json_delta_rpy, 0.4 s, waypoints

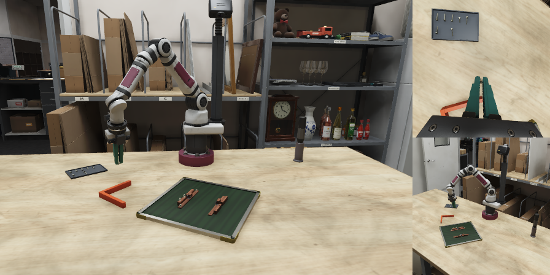R 199 -325 842, -28 -7 -96, -46 88 7, 6. Camera 1264 -126 1212, -96 13 -25, 13 99 2

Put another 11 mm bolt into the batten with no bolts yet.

{"arm": {"position": {"x": 93.6, "y": 126.7, "z": 4.6}, "rotation": {"roll": 15.6, "pitch": -21.4, "yaw": 1.9}, "grip": 0.00}}
